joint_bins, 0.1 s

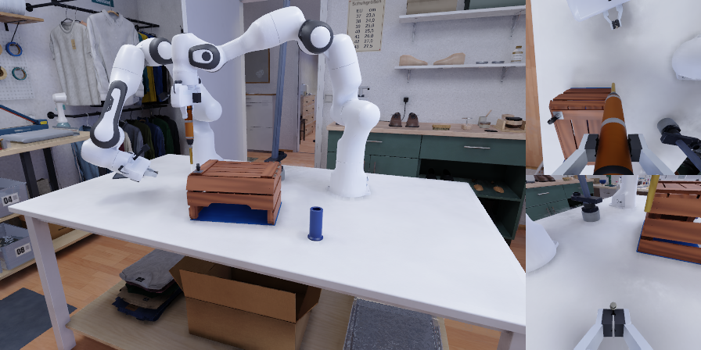R joints -24 26 1 132 32 84 13, 394 -387 96, -49 77 -41, 85 53 -1, 2. L joints 50 18 14 94 -4 68 -12, 361 -220 343, 1 -2 -100, -97 -23 0, 31. Camera 1372 522 468, -88 -37 -29, -39 92 -1

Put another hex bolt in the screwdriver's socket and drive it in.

122 131 137 132 146 127 129 11 129 141 125 112 127 132 126 0
